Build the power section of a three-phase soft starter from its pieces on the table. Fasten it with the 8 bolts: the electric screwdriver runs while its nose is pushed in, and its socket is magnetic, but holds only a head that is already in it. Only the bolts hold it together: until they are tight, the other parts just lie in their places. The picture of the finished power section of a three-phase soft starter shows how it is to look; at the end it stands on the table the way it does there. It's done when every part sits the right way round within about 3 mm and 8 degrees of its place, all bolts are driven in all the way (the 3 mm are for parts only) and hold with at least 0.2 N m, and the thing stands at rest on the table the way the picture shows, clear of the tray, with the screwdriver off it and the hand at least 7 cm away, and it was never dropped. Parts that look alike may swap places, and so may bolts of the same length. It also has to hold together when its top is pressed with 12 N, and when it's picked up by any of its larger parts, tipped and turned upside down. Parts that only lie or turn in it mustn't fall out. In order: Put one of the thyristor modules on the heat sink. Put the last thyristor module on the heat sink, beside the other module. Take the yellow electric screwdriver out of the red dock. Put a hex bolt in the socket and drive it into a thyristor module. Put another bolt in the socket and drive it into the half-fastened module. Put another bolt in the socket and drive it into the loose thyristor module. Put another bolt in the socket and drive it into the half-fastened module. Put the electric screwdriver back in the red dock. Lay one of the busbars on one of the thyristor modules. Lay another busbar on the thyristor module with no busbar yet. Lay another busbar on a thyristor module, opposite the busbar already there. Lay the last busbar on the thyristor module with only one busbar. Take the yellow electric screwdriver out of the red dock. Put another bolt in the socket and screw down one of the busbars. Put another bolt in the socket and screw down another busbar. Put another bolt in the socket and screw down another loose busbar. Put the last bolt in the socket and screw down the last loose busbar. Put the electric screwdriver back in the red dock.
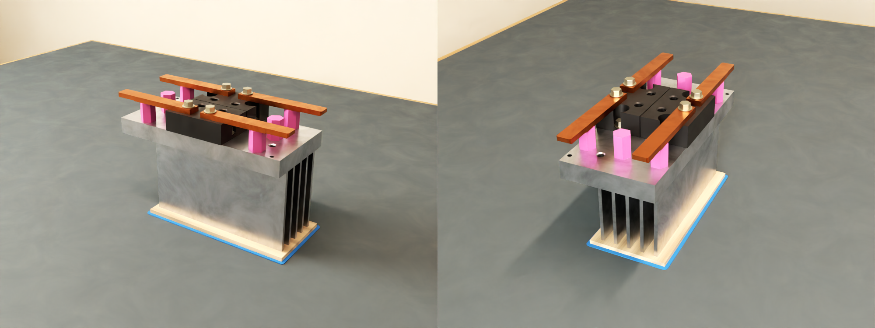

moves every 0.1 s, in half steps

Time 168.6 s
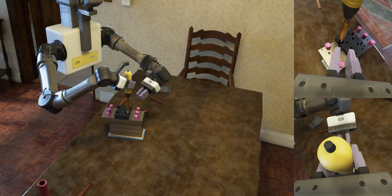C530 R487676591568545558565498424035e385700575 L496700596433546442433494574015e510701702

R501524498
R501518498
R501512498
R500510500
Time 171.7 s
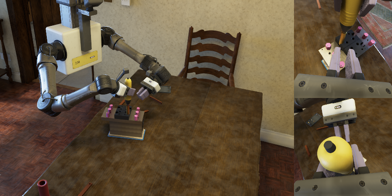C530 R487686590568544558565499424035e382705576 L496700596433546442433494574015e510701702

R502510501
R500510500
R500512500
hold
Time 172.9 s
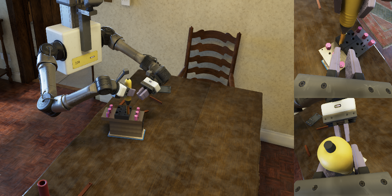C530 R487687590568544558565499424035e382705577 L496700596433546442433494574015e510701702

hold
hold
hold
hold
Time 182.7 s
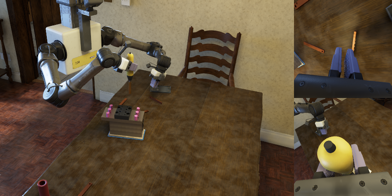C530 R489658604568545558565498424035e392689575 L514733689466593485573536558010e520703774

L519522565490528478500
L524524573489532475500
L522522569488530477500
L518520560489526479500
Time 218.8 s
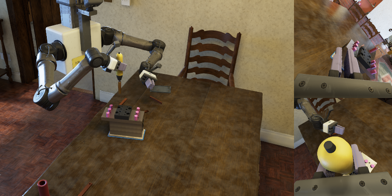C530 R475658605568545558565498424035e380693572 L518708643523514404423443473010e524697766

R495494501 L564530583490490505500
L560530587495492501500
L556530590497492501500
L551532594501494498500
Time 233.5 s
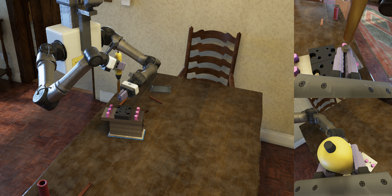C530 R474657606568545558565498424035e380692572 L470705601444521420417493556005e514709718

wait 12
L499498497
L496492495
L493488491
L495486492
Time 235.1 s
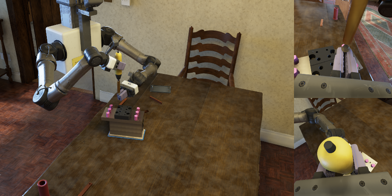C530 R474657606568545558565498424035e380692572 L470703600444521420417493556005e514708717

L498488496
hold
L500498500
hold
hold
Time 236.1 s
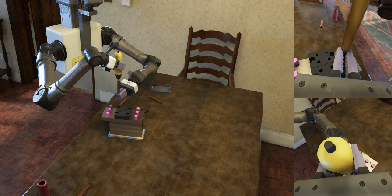C530 R474657606568544558565499424035e380692572 L469701599444521420417493556005e515707716

L500492500
L500494500
hold
L500496500
hold
L500494500
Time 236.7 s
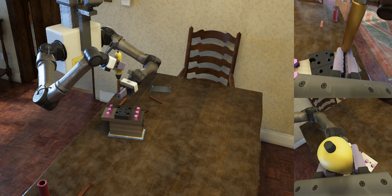C530 R474657606568544558565499424035e380692572 L469700599444521420417493556005e515706716

hold
L501494498
L501494498
hold
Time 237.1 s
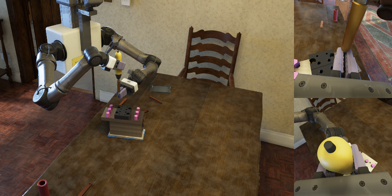C530 R474657605568544558565498424035e380692572 L469700599444521420417493556005e515706715

L502496501
L500502500
L500504500
hold
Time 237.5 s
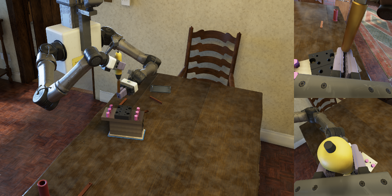C530 R474657605568545558565499424035e380692572 L469700599444521420417493556005e515706715

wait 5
L500502500500500500514
L500502500500500500510
hold
hold
hold
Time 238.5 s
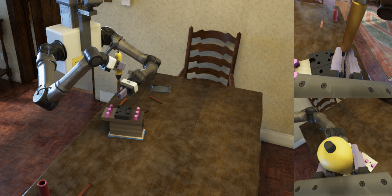C530 R474658606568545558565499424035e380693572 L469700599444521420417493556014e515706716

hold
L503500502
L509500512
R500500500 L518498525503500499500
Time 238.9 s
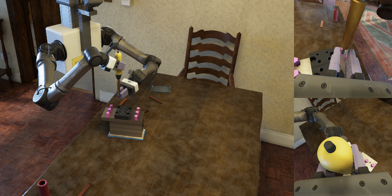C530 R474657605568545558565498424035e380692572 L470700600444521420417493556015e515707717

R500510500 L527498540509500493500
R501524498 L532496547516500489500
R501538498 L535498551524500484500
R500548500 L532498547525500482500
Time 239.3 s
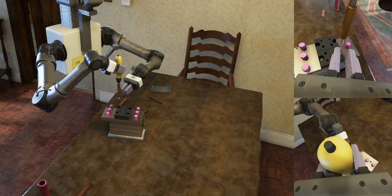C530 R474663605568545558565498424035e378695572 L477700610447536423416494555015e520700724

R498550499 L526498539521500485500
R498548499 L518498527516500489500
R499540497 L510500515
R499530497
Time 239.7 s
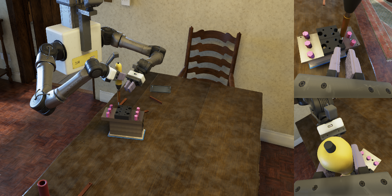C530 R474673605568545558565498424035e375701573 L480700615450546427416494554015e524693728

L500500500
R500502500
hold
hold
hold
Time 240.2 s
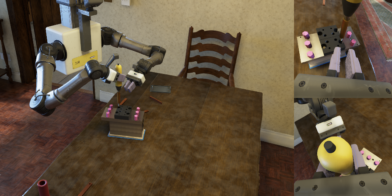C530 R474674605568545558565498424035e374702574 L480700615450546427416494554015e524693728

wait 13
R500500500
R500506500
R500512500
R498520499
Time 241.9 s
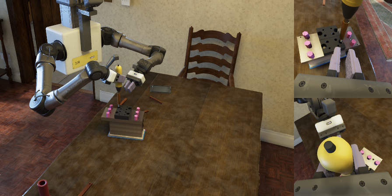C530 R474676605568545558565498424035e374703574 L480700615450546427416494554015e524693728

R498524499
R498524499
R500518500
R500514500
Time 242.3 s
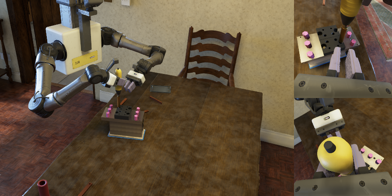C530 R474681605568545558565498424035e372706575 L480700615450546427416494554015e524693728

R500510500
hold
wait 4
R500498500
R500502500
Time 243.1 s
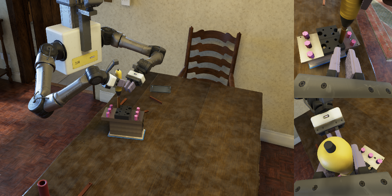C530 R474682605568545558565498424035e371706575 L480700615450546427416494554015e524693728

R500508500
R500510500
R500510500
R501508498
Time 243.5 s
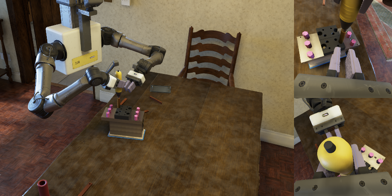C530 R474684606568545558565498424035e371707575 L480700615450546427416494554015e524693728

R501508498
R500506500
R500506500
R500508500
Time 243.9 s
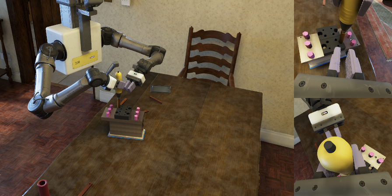C530 R474685605568545558565499424035e370708575 L480700615450546427416494554015e524693728

R500508500
R500508500
R500508500
R502508501
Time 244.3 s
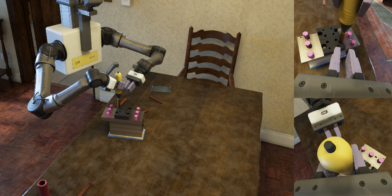C530 R474685605568544558565499424035e370708575 L480700615450546427416494554015e524693728

R502508501
hold
R500508500
R500510500
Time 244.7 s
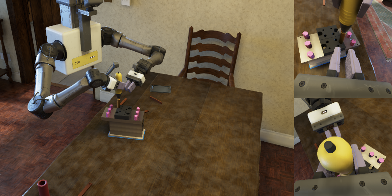C530 R474686605568545558565499424035e370708575 L480700615450546427416494554015e524693728

hold
hold
hold
R502510501
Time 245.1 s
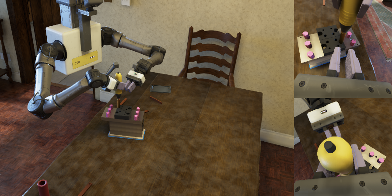C530 R474686605568544558565499424035e370708576 L480700615450546427416494554015e524693728

hold
R502510501
R500510500
hold
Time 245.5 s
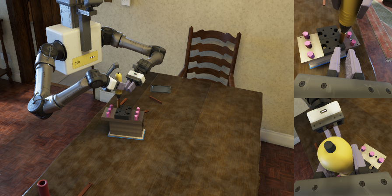C530 R474686605568544558565499424035e370709576 L480700615450546427416494554015e524693728

R500512500
hold
R502512501
hold
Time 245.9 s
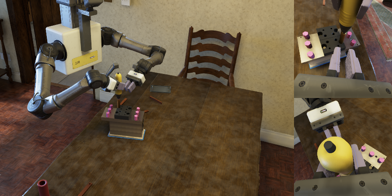C530 R474686605568544558565499424035e370709576 L480700615450546427416494554015e524693728

R501512503
R501514503
hold
hold
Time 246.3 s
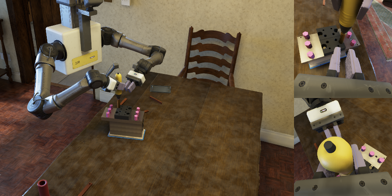C530 R474687605568544558565499424035e370709576 L480700615450546427416494554015e524693728

hold
hold
hold
hold
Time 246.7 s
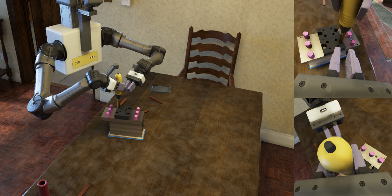C530 R474687605568544558565499424035e370709576 L480700615450546427416494554015e524693728

hold
hold
hold
hold
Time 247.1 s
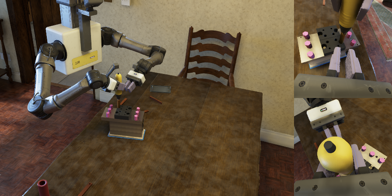C530 R474687605568545558566499425035e370709576 L480700615450546427416494554015e524693728

hold
hold
hold
hold
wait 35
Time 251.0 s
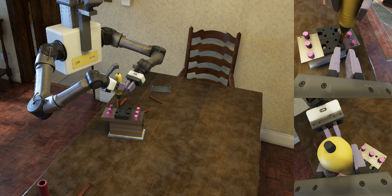C530 R474687605568545558565499424035e370709576 L480700615450546427416494554015e524693728

hold
hold
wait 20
R500508500
R500500500
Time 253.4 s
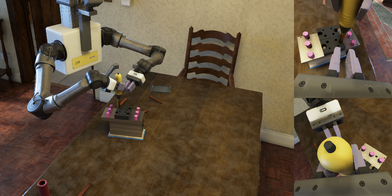C530 R474687605568544558565499424035e370709576 L480700615450546427416494554015e524693728

R500490500
R500480500
R500470500
R501448498
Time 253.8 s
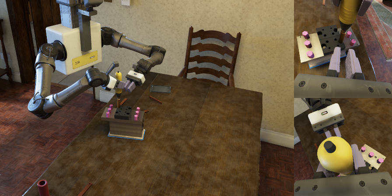C530 R474684606568545558565498424035e371707575 L480700615450546427416494554015e524693728

R500438496
R495440490
R485452479500498500500
R476474467
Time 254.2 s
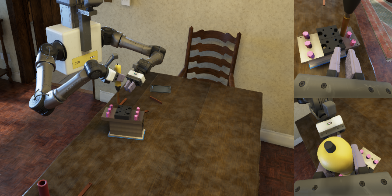C530 R473674604568545558565498424035e373701573 L480700615450546427416494554015e524693728

R469492458500496500500
R468504453
R466504452500498500500
R468502453500498500500
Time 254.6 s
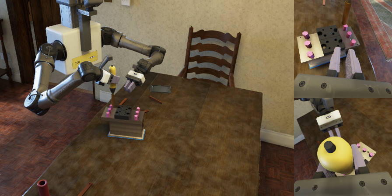C530 R466672595567545559567499426035e367700572 L480700615450546427416494554015e524693728

R467500454500496500500
R467502454
R467502454498496499500
R467502454
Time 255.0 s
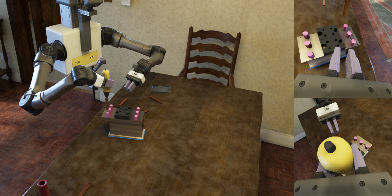C530 R460673586566545561568499427035e361700572 L480700615450546427416494554015e524693728

R467502454500498500500
R468504453500498500500
R468504453500496500500
R467502454
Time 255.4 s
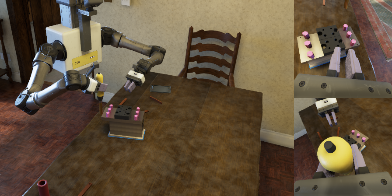C530 R452673576564545562570498429035e357699571 L480700615450546427416494554015e524693728

R467502454500498500500
R471502459500498500500
R479502469
R489500484499498502500
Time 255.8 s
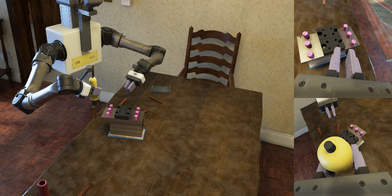C530 R447674568563544563571498430035e354698571 L480700615450546427416494554015e524693728

hold
hold
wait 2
R501498498
B506501500
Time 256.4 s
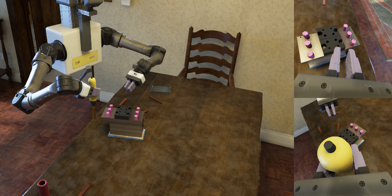C530 R446674567563545563572498430035e354697571 L480700615450546427416494554015e524693728

B516505500
B529511500
L507496497 B541516500
B551518501
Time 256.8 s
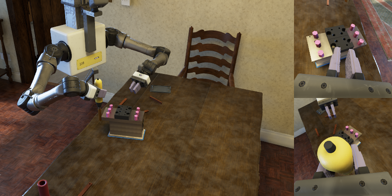C530 R453674564563545563572499430035e364697567 L487700612450546427416494554015e534693725

L502498497 B558520501
B562522500
B562523500
B560522500
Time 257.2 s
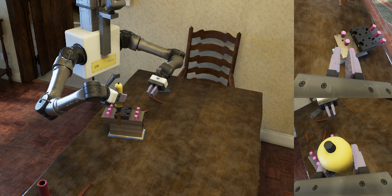C530 R481674554563545564572498430035e389697558 L515700602450546427416494554015e558693715

B555520500
B548517500
B537514500
B525510501
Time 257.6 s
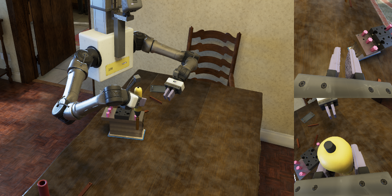C530 R500674547563545564572498430035e410697551 L534700595450546427416494554015e579693708

B513504500
hold
hold
R497500501
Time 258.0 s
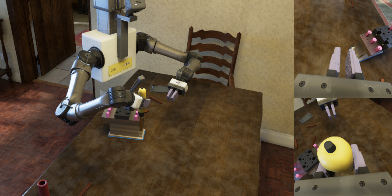C530 R504674545563545564572498430035e413697549 L538700593450546427416494554015e582693707

hold
hold
hold
hold
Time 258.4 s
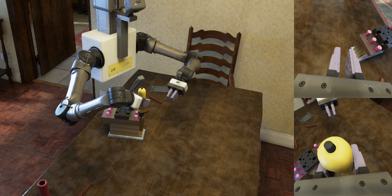C530 R504674545563545564572498430035e413697549 L538700593450546427416494554015e582693707

hold
hold
hold
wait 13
R494498494500502500500
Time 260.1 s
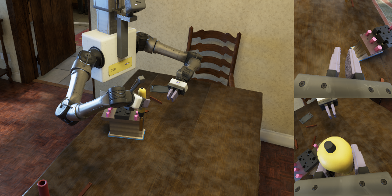C530 R504674545563545564572498430035e413697549 L538700593450546427416494554015e582693707

R482500484500508500500
R464502471500516500500
R441504458500526500500
R430506449500530500500
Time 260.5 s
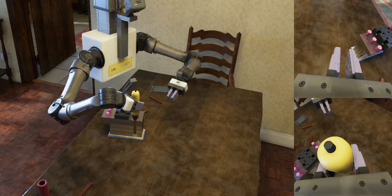C530 R496675538571545554561498421035e404697550 L538700593450546427416494554015e582693707

R430508446500530500500
R438508451500528500500
R442504453500526500500
R444504454500526500500
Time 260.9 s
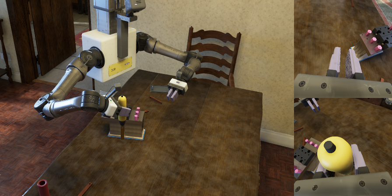C530 R483677528580545540545498411035e387694554 L538700593450546427416494554015e582693707

R442504453500526500500
R442506453499526502500
R439506454499526502500
R442504456500524500500
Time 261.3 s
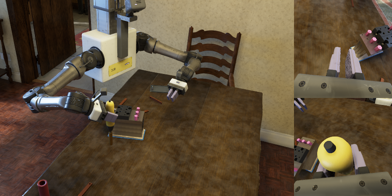C530 R471678518586545524528498404035e373687558 L538700593450546427416494554015e582693707

R450504463500522500500e448452525
R457502467500518500500e463470519
R459502468500518500500e476504516
R450504463500522500500
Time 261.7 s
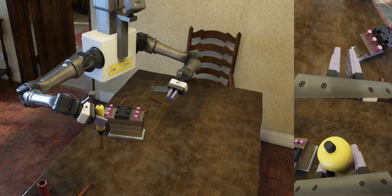C530 R462679510588545512514499401035e365681562 L538700593450546427416494554015e582694707

R441504458500526500500
R437504453500526500500
R437504453500526500500
R440504452500526500500
